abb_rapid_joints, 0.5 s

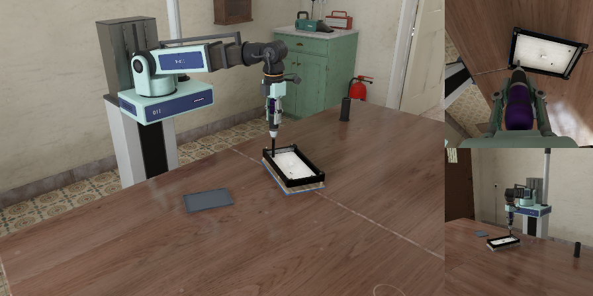R joints -18 98 44 43 0 -98 -62, 565 171 184, 1 0 -100, 99 -17 1, 32. Torso joints 605. Base. Camera 1396 -670 658, -72 53 -44, 61 79 -5
MoveAbsJ [-18.2,98.1,43.5,43.1,0.0,-97.7,-62.1], vmax, fine, tool0;
g_MoveTo 32.4;
Set_torso [605.0];
Set_base [0.0,0.0,0.0];

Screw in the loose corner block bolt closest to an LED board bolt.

MoveAbsJ [-18.5,100.6,42.8,42.5,0.0,-100.5,-61.8], vmax, fine, tool0;
g_MoveTo 22.6;
Set_base [0.0,-0.1,0.0];
